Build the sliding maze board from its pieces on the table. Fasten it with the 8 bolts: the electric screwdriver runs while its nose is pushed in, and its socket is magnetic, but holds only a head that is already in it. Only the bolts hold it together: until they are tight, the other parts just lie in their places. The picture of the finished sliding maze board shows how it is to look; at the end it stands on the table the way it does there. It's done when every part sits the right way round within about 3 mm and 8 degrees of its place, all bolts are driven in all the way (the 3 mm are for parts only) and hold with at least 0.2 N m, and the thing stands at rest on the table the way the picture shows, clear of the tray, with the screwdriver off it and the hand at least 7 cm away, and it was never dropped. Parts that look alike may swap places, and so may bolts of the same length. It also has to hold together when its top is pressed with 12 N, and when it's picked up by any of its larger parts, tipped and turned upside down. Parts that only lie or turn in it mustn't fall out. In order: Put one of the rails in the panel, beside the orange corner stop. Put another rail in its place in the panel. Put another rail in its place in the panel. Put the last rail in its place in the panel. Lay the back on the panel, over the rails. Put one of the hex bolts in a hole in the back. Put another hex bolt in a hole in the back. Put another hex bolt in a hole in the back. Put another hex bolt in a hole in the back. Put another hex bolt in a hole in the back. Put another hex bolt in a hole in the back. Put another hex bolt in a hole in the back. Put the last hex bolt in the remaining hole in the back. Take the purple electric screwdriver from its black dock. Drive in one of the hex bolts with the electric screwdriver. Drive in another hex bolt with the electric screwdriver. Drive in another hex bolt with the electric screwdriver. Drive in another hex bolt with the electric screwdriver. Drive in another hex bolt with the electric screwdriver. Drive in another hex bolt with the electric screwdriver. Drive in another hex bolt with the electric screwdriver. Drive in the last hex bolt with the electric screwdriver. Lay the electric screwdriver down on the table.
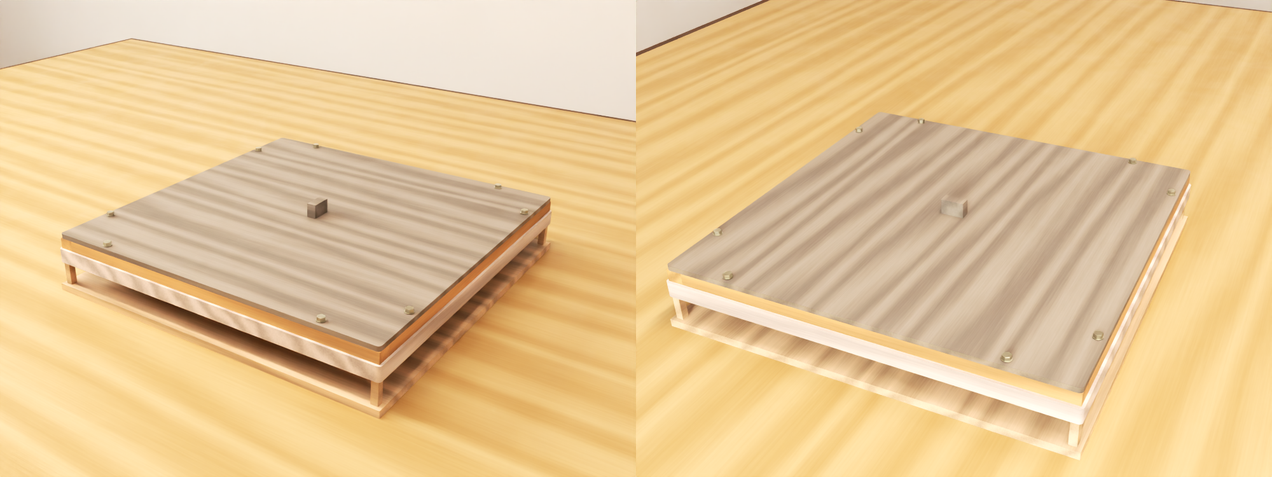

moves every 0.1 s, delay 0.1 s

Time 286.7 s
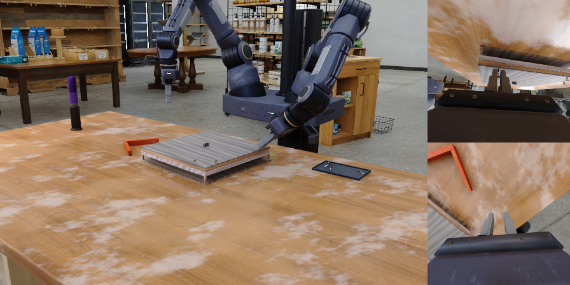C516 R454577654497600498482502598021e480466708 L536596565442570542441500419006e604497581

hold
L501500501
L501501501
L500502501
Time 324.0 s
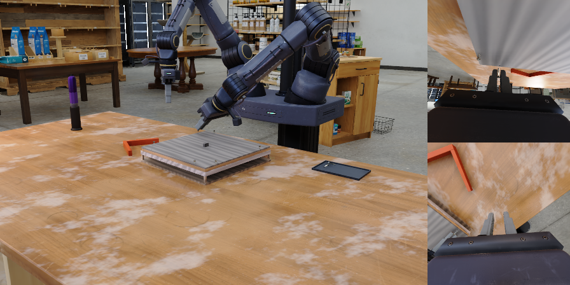C516 R453578654497600498482502598021e480466708 L485594615446570547435500424006e576502583

L501503499
L500502500
L500502501
hold
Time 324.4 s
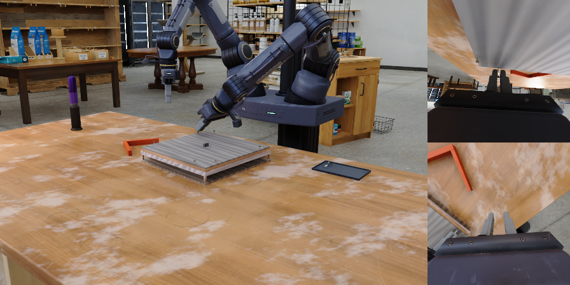C516 R453578654497600498482502598021e480466708 L485595614446570547435500424006e576503583

L501501500
L501501500
L501502500
hold
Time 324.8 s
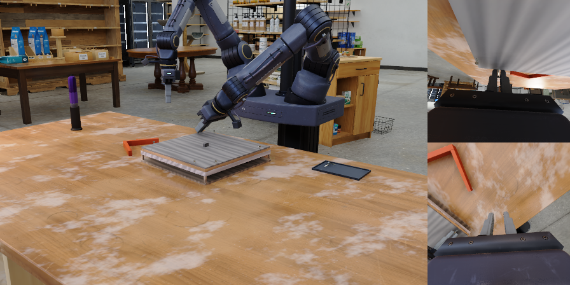C516 R453578654497600498482502598021e480466708 L485596614446570547435500424006e576504583

L501501501
L501501501
L501501501
L501501500
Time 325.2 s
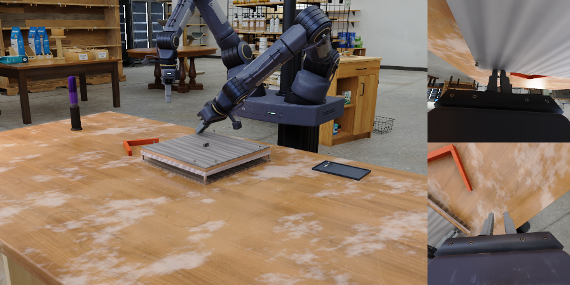C516 R453578654497600498482502598021e480466708 L485597614446570547435500424006e575504582

hold
hold
hold
hold
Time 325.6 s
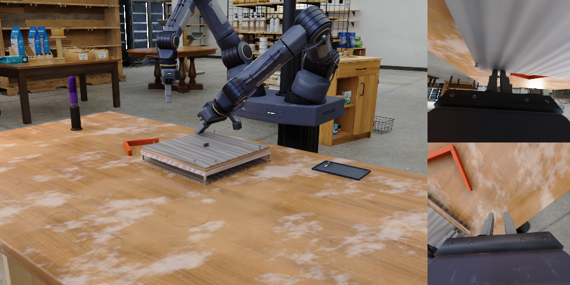C516 R453578654497600498482502598021e480466708 L485597614446570547435500424006e575504582

hold
hold
hold
hold
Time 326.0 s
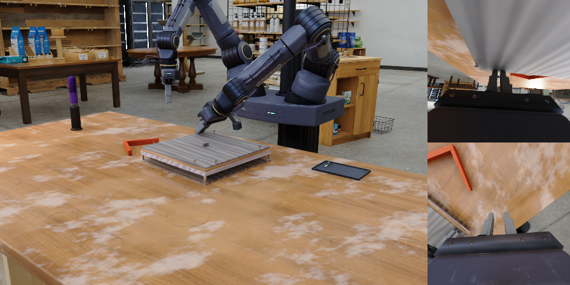C516 R453578654497600498482502598021e480466708 L485597614446570547435500424006e575504582

hold
hold
hold
hold
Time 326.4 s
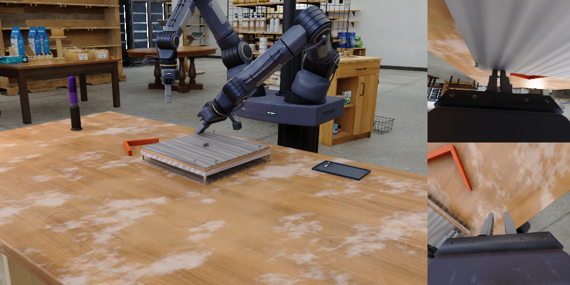C516 R453578654497600498482502598021e480466708 L485597614446570547435500424006e575504582

hold
hold
hold
hold
